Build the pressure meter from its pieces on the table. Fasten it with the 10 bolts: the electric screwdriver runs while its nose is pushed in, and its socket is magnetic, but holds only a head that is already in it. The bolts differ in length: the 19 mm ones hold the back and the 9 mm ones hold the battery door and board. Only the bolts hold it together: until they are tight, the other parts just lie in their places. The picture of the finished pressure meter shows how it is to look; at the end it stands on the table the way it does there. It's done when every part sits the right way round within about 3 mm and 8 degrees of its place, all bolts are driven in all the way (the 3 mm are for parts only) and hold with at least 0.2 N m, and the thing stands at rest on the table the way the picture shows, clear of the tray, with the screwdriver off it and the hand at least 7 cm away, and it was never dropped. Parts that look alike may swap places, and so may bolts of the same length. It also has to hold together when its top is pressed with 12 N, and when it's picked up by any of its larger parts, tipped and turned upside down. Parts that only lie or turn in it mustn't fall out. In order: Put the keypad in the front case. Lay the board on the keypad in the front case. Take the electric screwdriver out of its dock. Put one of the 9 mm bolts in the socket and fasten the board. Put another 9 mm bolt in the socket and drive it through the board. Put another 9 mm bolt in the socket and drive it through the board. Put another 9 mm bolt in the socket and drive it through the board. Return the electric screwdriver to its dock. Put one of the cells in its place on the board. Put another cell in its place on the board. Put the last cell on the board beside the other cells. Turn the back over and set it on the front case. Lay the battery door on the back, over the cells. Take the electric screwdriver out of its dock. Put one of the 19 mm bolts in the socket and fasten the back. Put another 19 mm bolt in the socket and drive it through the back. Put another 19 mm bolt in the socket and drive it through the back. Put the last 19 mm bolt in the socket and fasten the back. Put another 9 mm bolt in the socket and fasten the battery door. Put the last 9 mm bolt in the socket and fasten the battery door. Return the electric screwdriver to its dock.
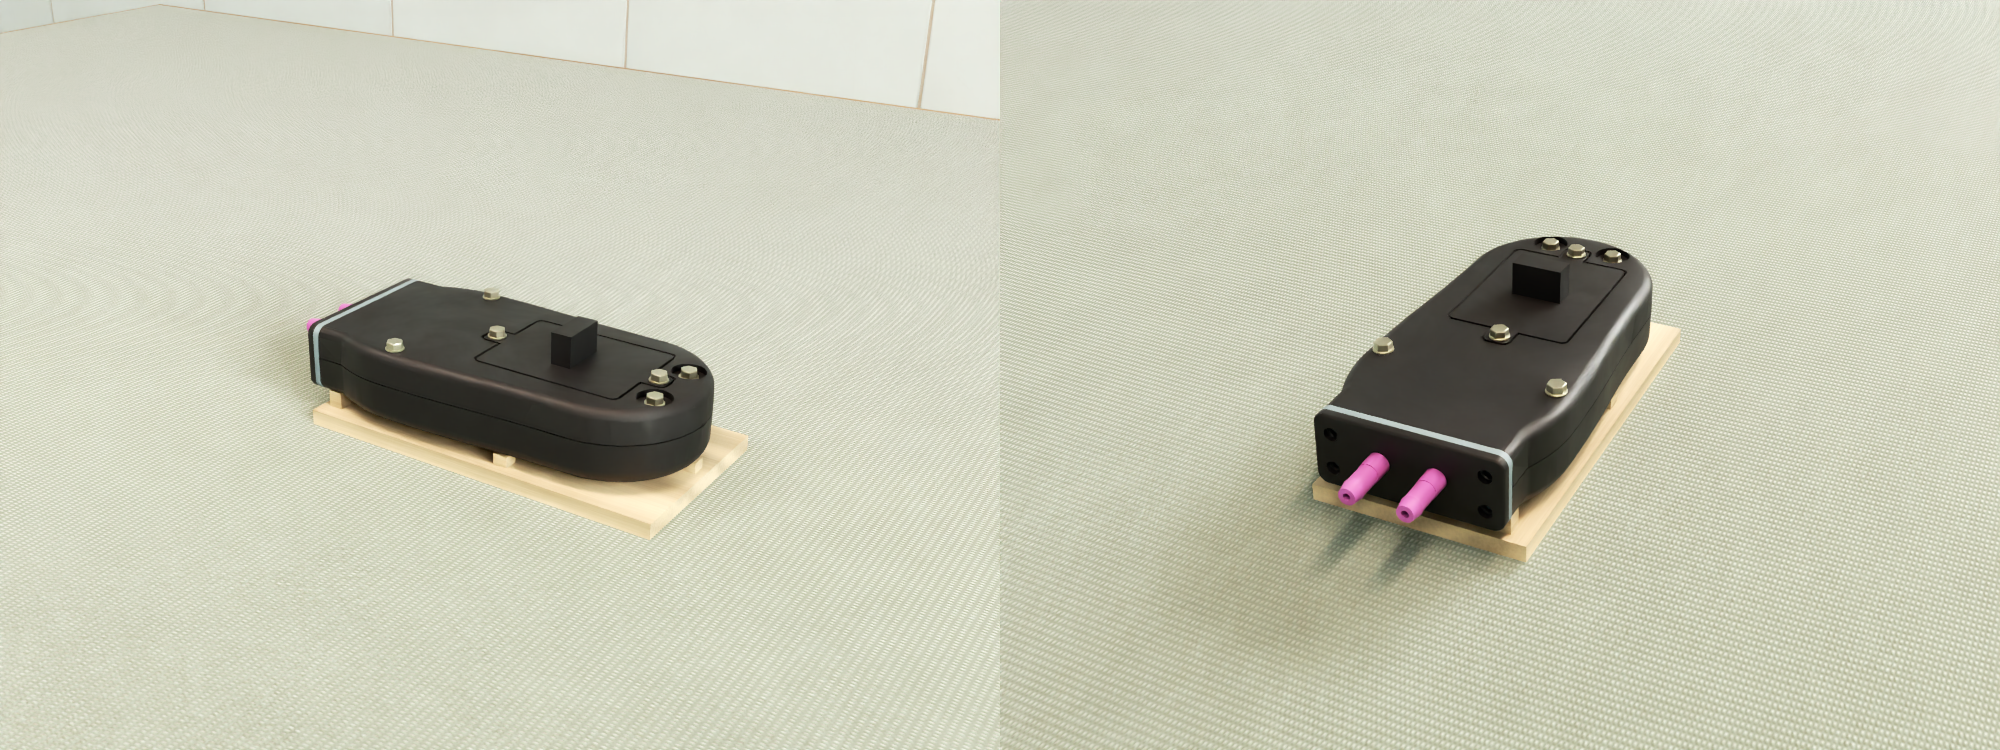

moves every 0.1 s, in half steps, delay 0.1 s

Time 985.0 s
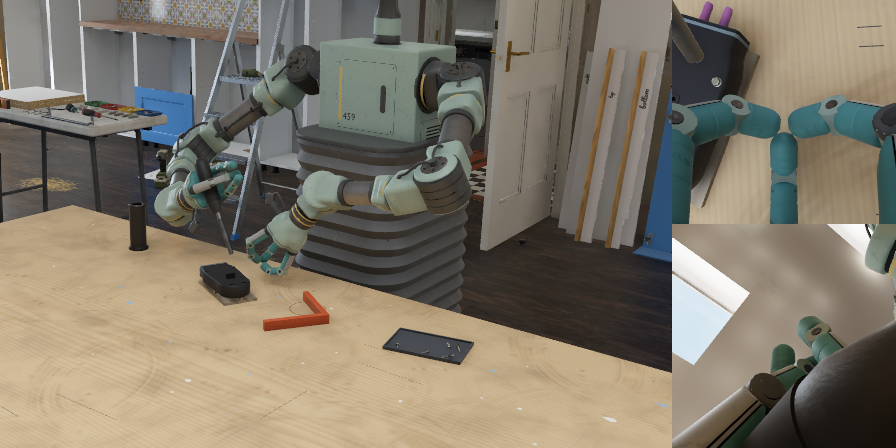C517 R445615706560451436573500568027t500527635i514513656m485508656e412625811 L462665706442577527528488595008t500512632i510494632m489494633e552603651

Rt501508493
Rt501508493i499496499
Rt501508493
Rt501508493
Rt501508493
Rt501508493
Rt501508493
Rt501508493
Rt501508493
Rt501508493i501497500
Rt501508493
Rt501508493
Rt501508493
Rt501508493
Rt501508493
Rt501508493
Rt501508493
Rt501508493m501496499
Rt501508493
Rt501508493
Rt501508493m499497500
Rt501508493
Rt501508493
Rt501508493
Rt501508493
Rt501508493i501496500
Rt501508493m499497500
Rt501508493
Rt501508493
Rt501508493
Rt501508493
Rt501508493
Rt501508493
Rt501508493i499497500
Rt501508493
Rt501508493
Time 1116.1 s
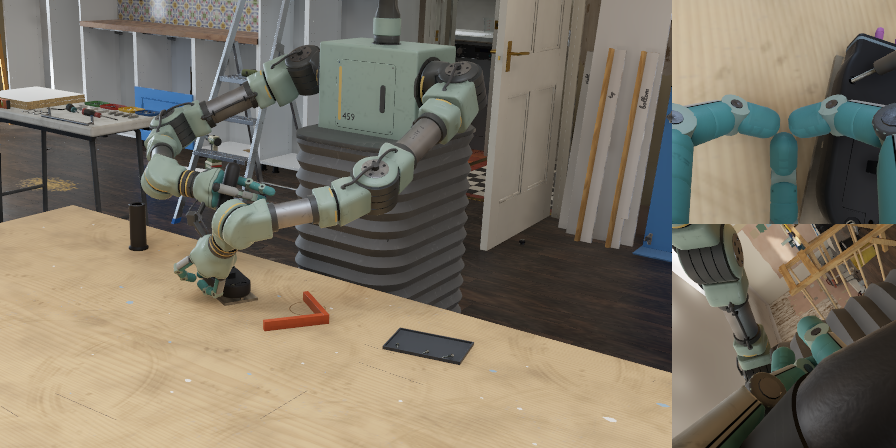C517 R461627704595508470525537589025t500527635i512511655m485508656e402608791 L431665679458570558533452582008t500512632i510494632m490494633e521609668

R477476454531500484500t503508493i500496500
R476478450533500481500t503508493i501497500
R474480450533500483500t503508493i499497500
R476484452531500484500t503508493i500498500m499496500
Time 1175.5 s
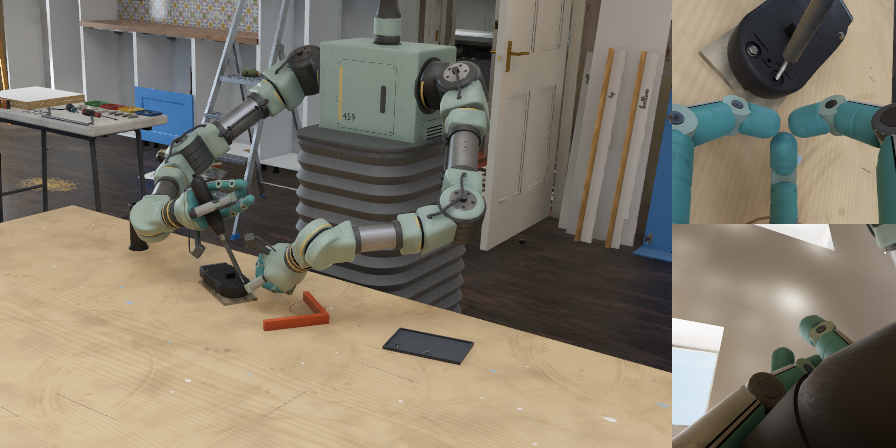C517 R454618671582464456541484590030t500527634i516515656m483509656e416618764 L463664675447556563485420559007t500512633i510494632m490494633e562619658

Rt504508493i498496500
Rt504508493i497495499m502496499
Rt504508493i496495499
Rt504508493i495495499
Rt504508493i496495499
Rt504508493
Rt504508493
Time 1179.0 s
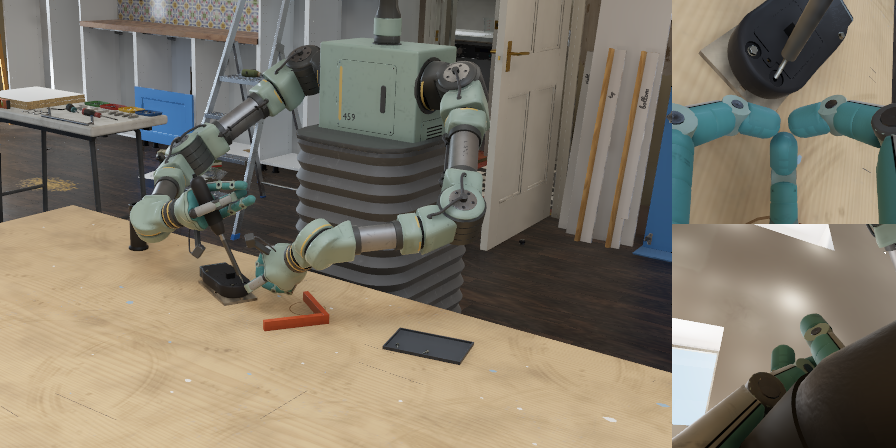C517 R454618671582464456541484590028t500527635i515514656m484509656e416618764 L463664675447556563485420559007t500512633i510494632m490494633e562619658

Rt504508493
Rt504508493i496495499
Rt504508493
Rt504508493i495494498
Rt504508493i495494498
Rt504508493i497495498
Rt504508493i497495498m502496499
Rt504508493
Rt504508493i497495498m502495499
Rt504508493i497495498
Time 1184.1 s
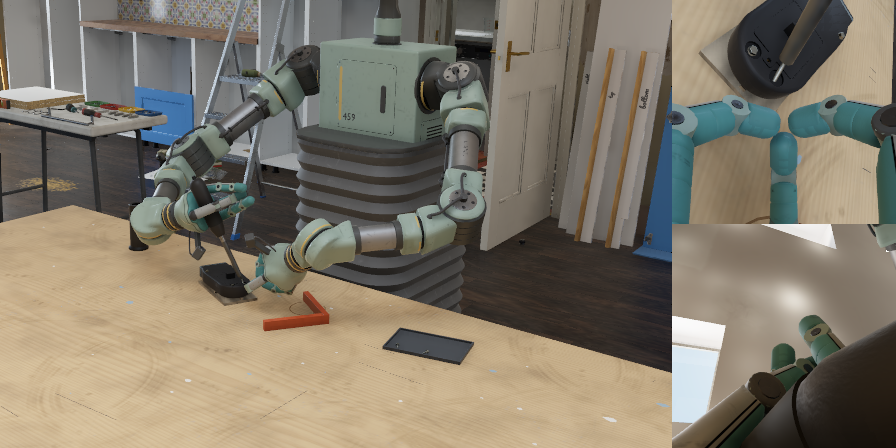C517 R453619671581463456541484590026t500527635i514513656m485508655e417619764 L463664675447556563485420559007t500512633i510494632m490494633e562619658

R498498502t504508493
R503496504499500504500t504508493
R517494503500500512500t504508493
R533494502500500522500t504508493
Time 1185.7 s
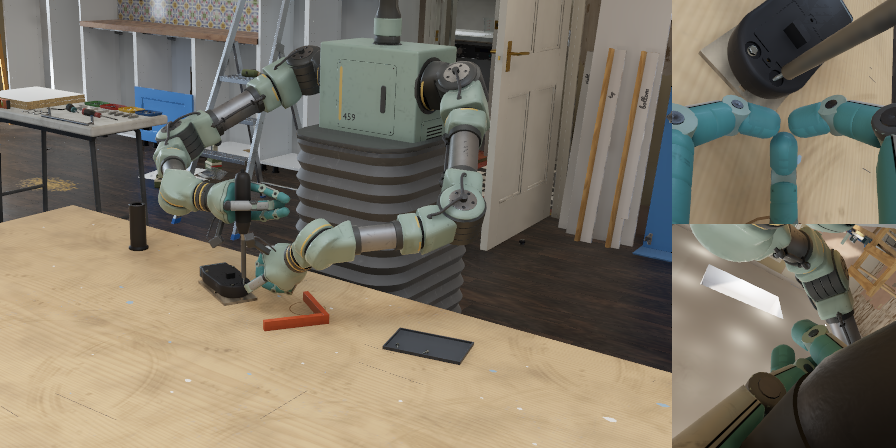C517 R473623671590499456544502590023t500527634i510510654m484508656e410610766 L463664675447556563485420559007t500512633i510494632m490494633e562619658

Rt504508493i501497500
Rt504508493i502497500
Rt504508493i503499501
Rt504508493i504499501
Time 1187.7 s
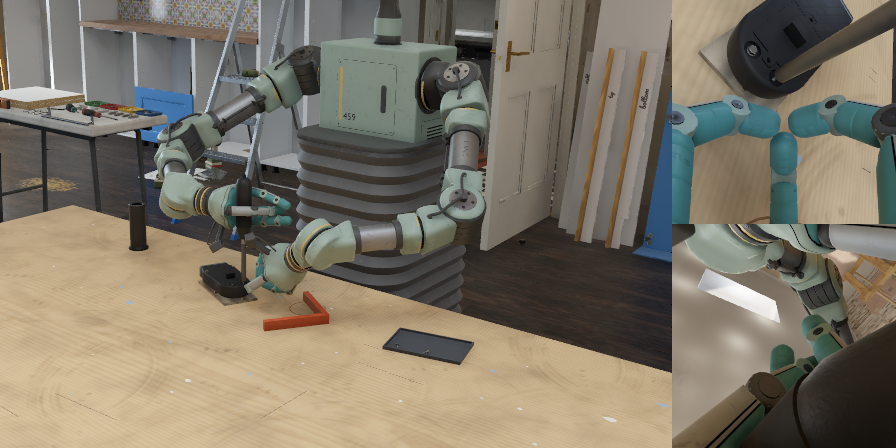C517 R473626671590500456544502590027t500527634i514514656m484508655e411611765 L463664675447556563485420559007t500512633i510494632m490494633e562619658

R500510502t504508493i498494499
R500512502t504508493i498493498
Rt504508493
R500512502t504508493m501497500
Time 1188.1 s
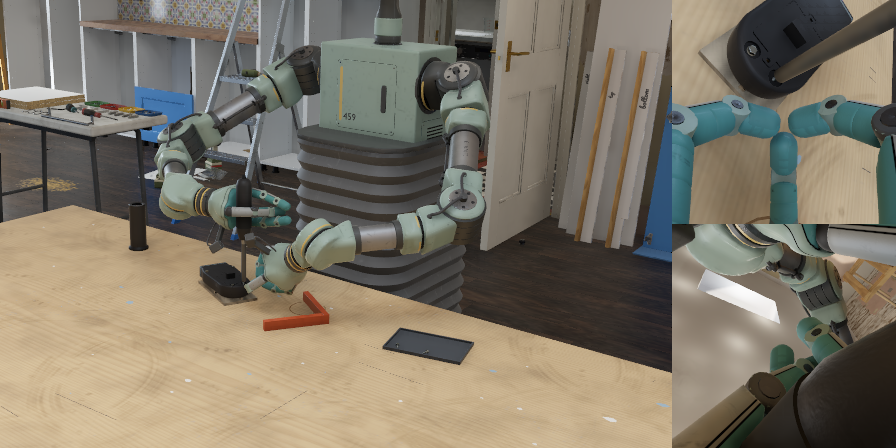C517 R473626671590501456544502590024t500527634i510511654m484508655e411611765 L463664675447556563485420559007t500512633i510494632m490494633e562619658

R500514502t504508493
R500516502t504508493
R501516504t504508493i502496501m500498500
R501518504t504508493m501498499
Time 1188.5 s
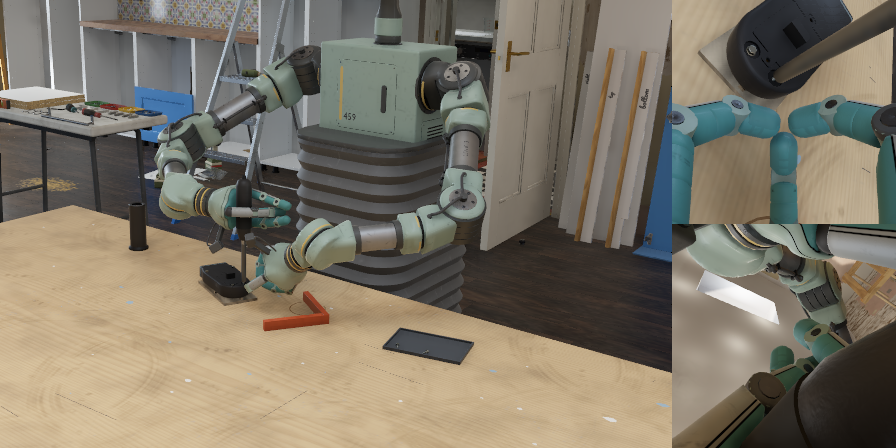C517 R473626670590501456544502590026t500527635i511511654m482509656e411611765 L464664675447556563485420559007t500512633i510494632m490494633e562619658

Rt504508493m502497499
R499520504t504508493m502497499
Rt504508493m504496499
R499522504t504508493
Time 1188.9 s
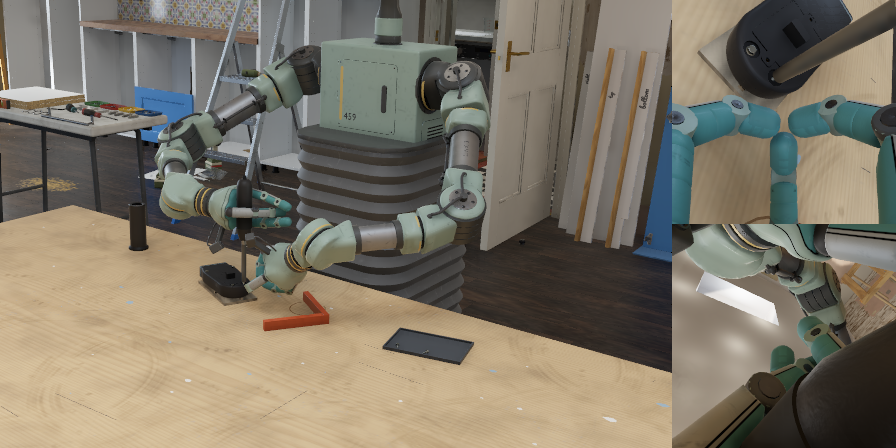C517 R473627671590502456544502590026t500527635i512512655m483508656e411611765 L464664675447556563485420559007t500512633i510494632m490494633e562619658

Rt504508493i500495499
Rt504508493m502497499
Rt504508493m501498499
Rt504508493m501498499
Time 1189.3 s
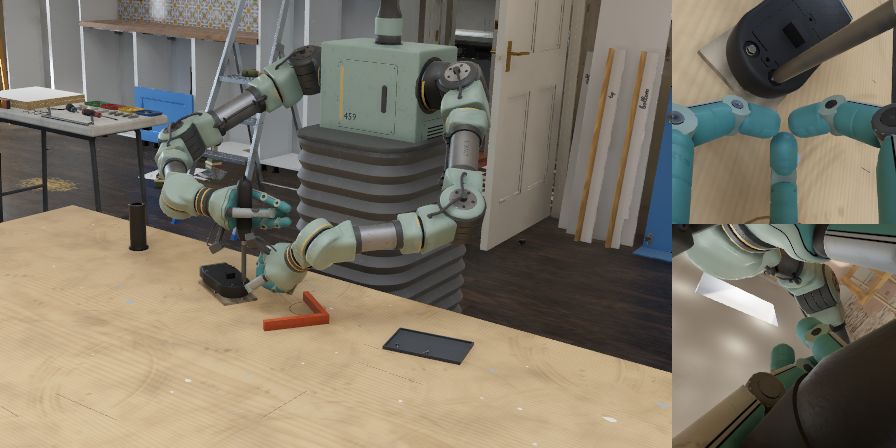C517 R473627671590502456544502590024t500527634i511512655m485508655e411611765 L464664675447556563485420559007t500512633i510494632m490494633e561619658

Rt504508493i501495500m502498499
R499520504t504508493
Rt504508493
Rt504508493i502495500m502497499
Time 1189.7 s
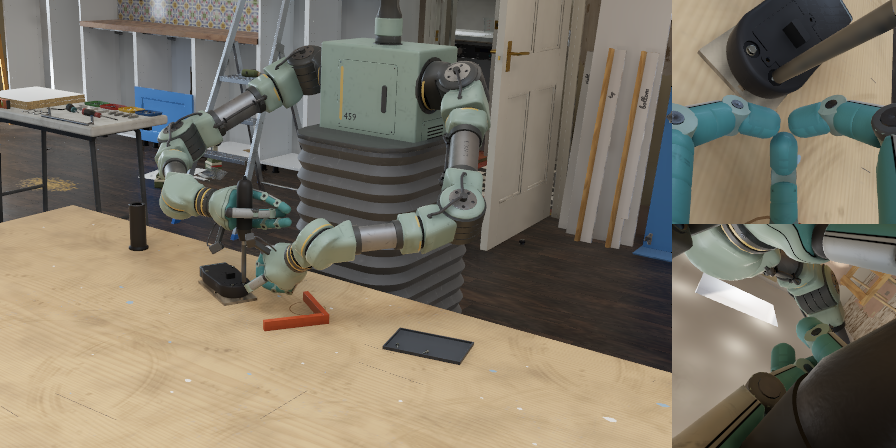C517 R473627671590502456544502590024t500527634i512512655m486507655e411611765 L464664675447556563485420559007t500512633i510494632m490494633e561619658

Rt504508493
Rt504508493
R498520502t504508493
R498522502t504508493
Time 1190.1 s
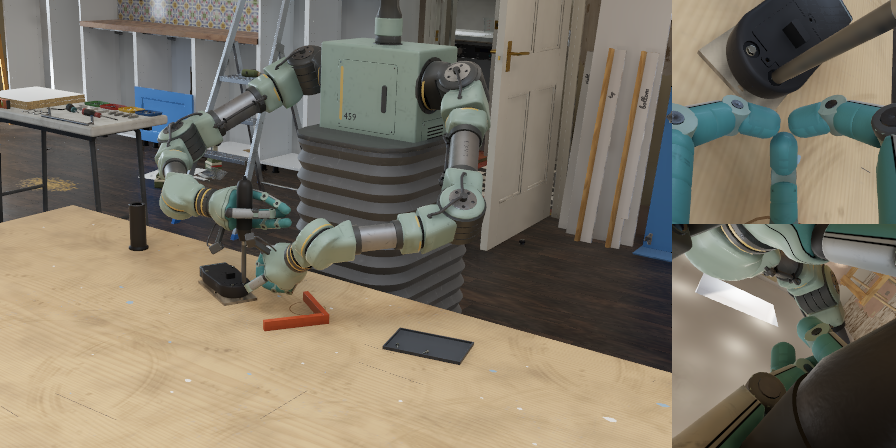C517 R473627671590502456544502590023t500527634i512512655m487507654e411611765 L464664675447556563485420559007t500512633i510494632m490494633e561619658

Rt504508493i502495500
R499522504t504508493m500498500
Rt504508493
Rt504508493
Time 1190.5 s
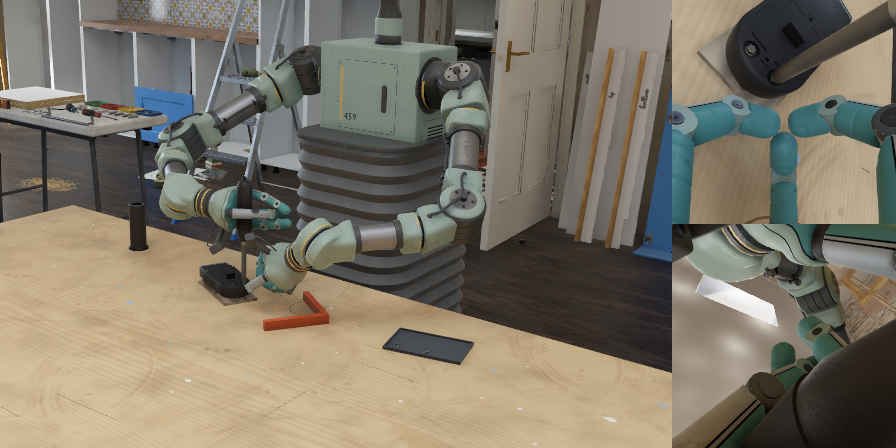C517 R473627670590503455544502590024t500527634i513513655m487507655e411611765 L464664675447556563485420559007t500512633i510494632m490494633e561619658

Rt504508493m499498501
Rt504508493m499499501
Rt504508493m499499500
Rt504508493m500498500
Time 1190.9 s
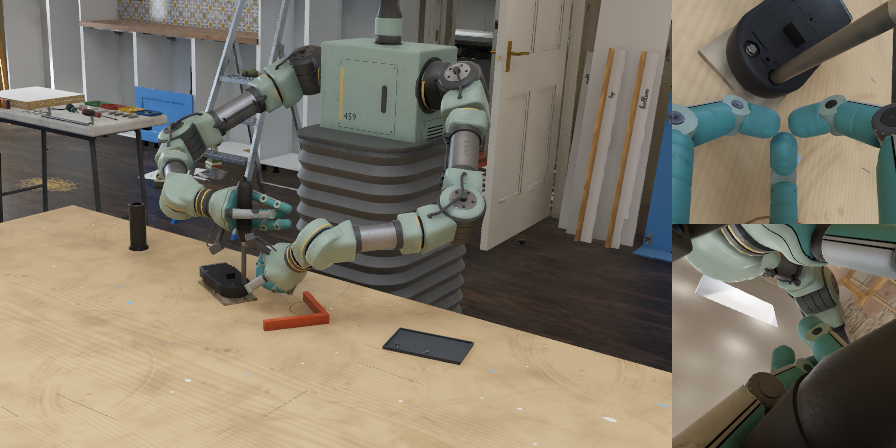C517 R473627670590503456544502590027t500527635i513513655m482510656e411611765 L464664675447556563485420559007t500512633i510494632m490494633e561619658

Rt504508493
Rt504508493
R501520504t504508493
Rt504508493m502496499
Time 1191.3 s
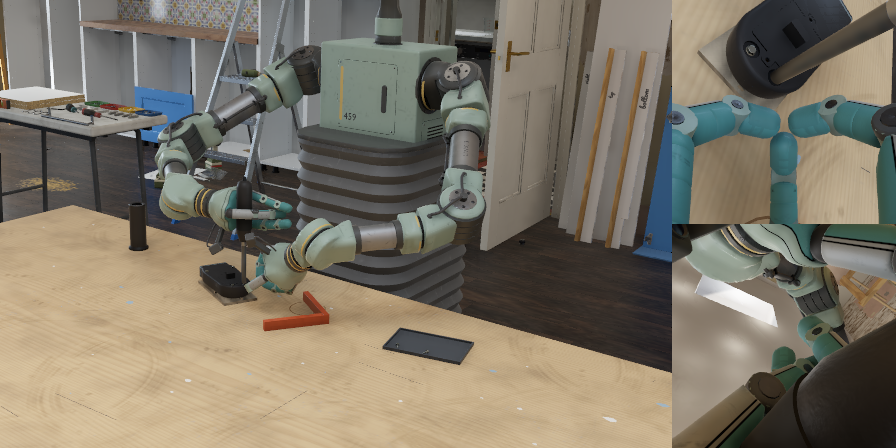C517 R473628670590503456544502590028t500527635i513512655m482510657e411611765 L464664675447556563485420559007t500512633i510494632m490494633e561619658

Rt504508493m502495499
R499520504t504508493
Rt504508493m502495499
Rt504508493m500496499
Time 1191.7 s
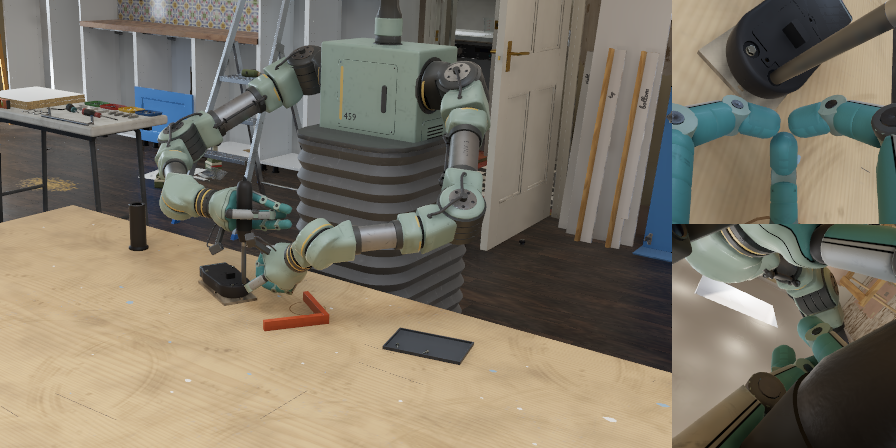C517 R473628670590503456544503590026t500527635i513512655m484509656e411611765 L464664675447556563485420559007t500512633i510494632m490494633e561619658

Rt504508493m502495498
Rt504508493m500497499
Rt504508493m499497499
R501520506t504508493m498497499
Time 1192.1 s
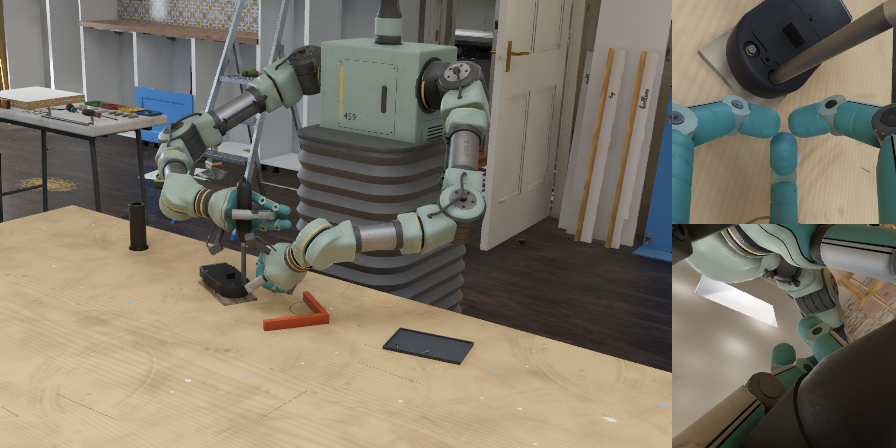C517 R473628670590503456544503590025t500527635i513512655m486508656e411611765 L464664675447556563485420559007t500512633i510494632m490494633e561619658

Rt504508493m498497498
R501520504t504508493
Rt504508493m496498498
R498520502t504508493m496499499
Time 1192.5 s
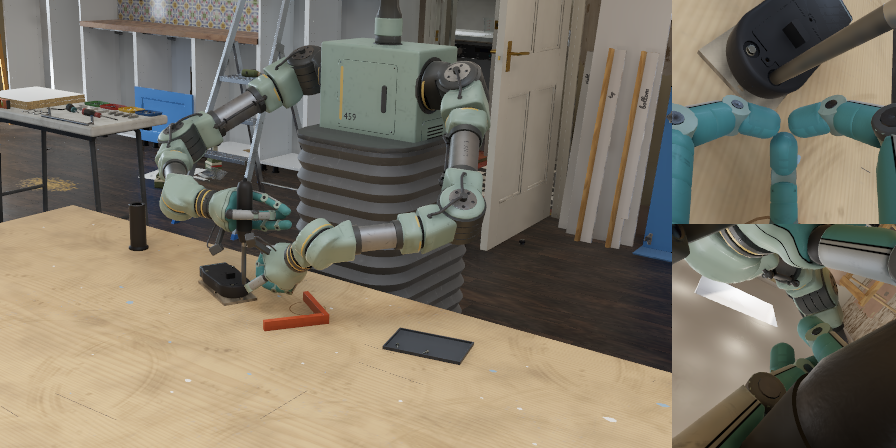C517 R473628671590503456544502590025t500527634i513512655m485506654e411611765 L464664675447556563485420559007t500512633i510494632m490494633e562619658

Rt504508493
Rt504508493
Rt504508493m499500500
Rt504508493m500500501
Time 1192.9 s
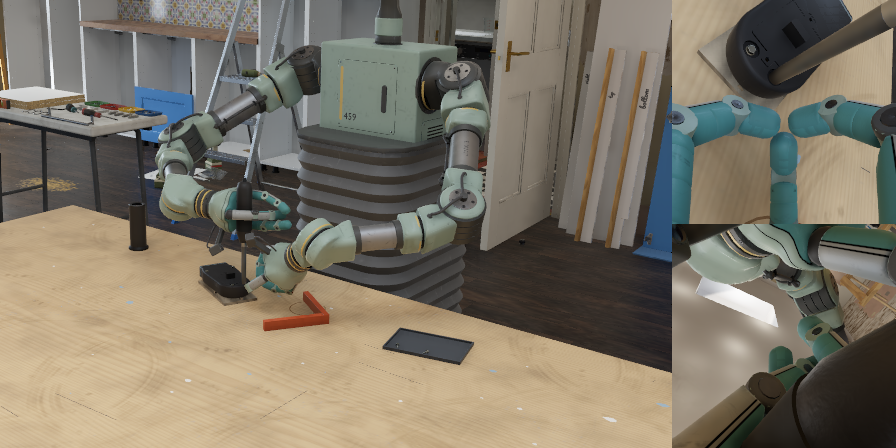C517 R473628670589503455545502590026t500527634i513512655m483507654e411611765 L464664675447557563485420559007t500512633i510494632m490494633e562619658

Rt504508493
Rt504508493
Rt504508493m501499500
R499520506t504508493
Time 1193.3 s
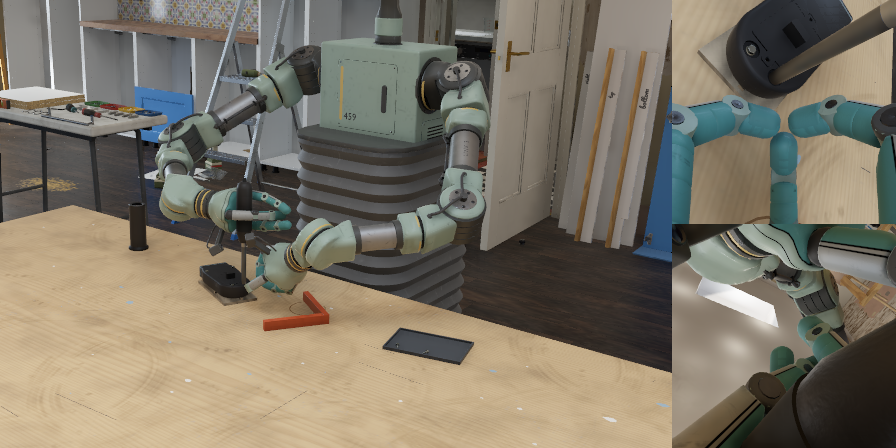C517 R473628670589503455545502589026t500527634i513512655m483508655e411611765 L464664675447556563485420559007t500512633i510494632m490494633e561619658

Rt504508493i501494500m502499500
Rt504508493
Rt504508493
Rt504508493i501494500m499499501
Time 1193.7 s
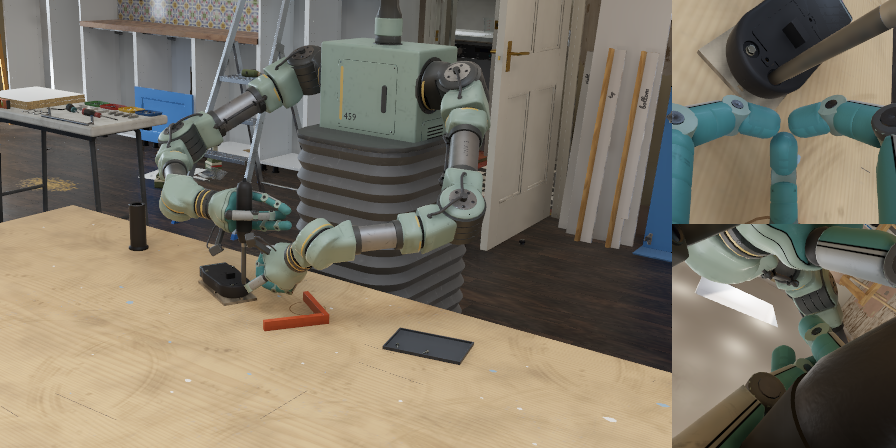C517 R473628671590503456544502590027t500527635i514513656m484509655e411611765 L464664675447556563485420559007t500512633i510494632m490494633e561619658

Rt504508493i502495500
R499520504t504508493i502495500m501498500
Rt504508493i499493499m504496499
Rt504508493i497492499
Rt504508493i498492499m504495499
Rt504508493i498492498
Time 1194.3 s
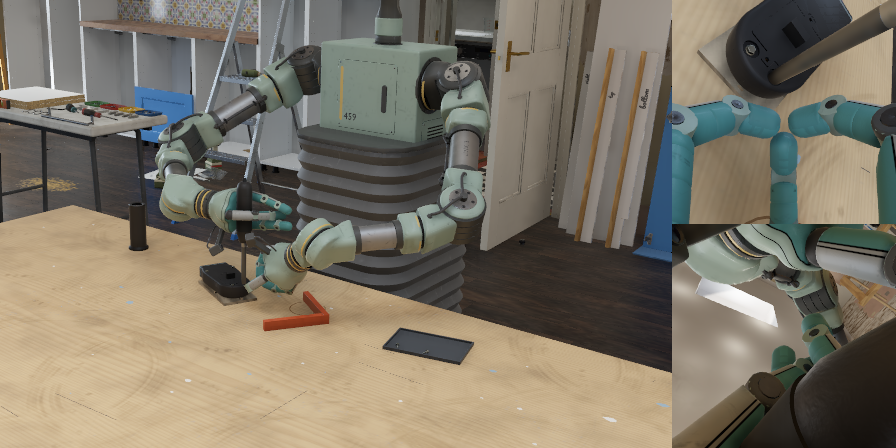C517 R473628671589503455545502590028t500527635i515514656m484509656e411612765 L464664675447556563485420559007t500512633i510494632m490494633e561619658

R498522502t504508493
Rt504509493
Rt504509493i499493498
Rt504510491i501493499m503496498
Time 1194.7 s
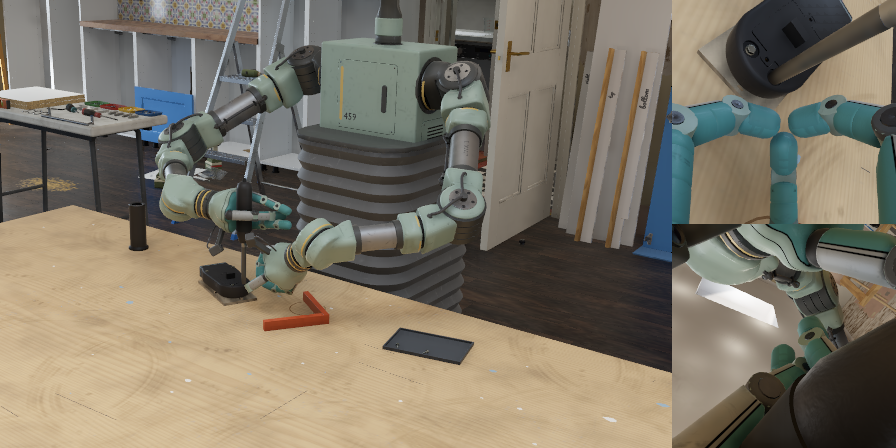C517 R473628671589503455545502589024t500524638i512513656m484508656e411612765 L464664675447556563485420559007t500512633i510494632m490494633e561619658

Rt504510491i501493498
R501522504t504510491i502493498m501497499
Rt504509492i502494498m501497499
Rt504509492i503494498
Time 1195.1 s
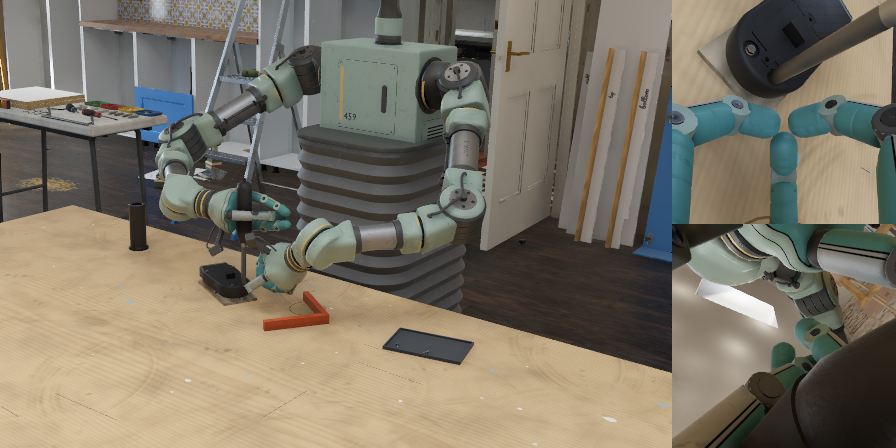C517 R473628670589503455545502589022t500527635i511511654m487507655e411611765 L464664675447556563485420559007t500512633i510494632m490494633e561619658

Rt504509493i504496499
Rt504509493i506498501
Rt504509492i504497501m501497500
Rt504510491i508500502
Rt504509491i501496500m500497500
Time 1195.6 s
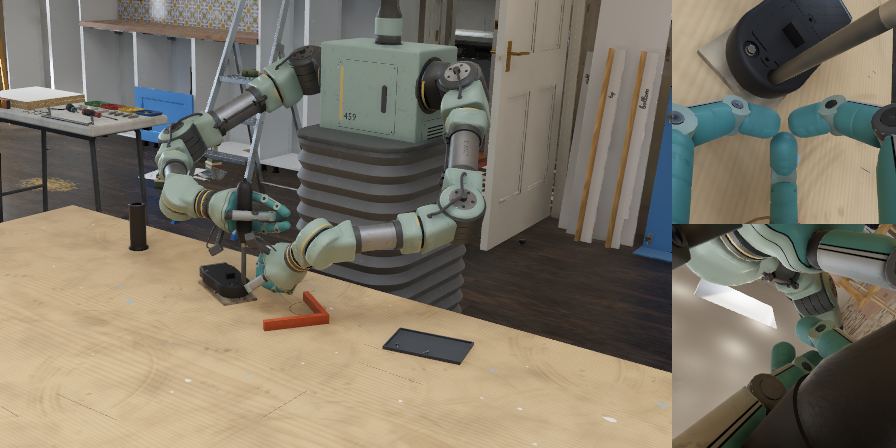C517 R473628670589504455544503590024t500527635i514512654m487507655e411611765 L464664675447556563485420559007t500512633i510494632m490494633e561619658

Rt504509492i506499502m498498501
Rt504509493i499495500
Rt504508493i503498501m499498500
Rt504509492i501497500m499498500
Rt504509491i500497500m499498500
Rt504508493
Rt504508493i499496500
Rt504508493i499495500
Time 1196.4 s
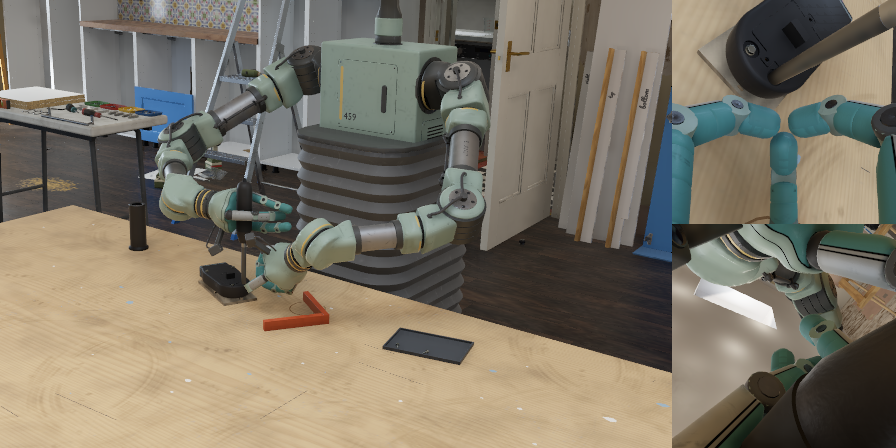C517 R473629670589504455544503590030t500527634i514513655m480511657e411611765 L464664675447557563485420559007t500512633i510494632m490494633e561619658

Rt504508493i498495500
Rt504508493i496494499m503496499
Rt504508493i496493499m503496498
R493512507493500487500t504509493
R486500513490500482500t504509493i498494499m504496498
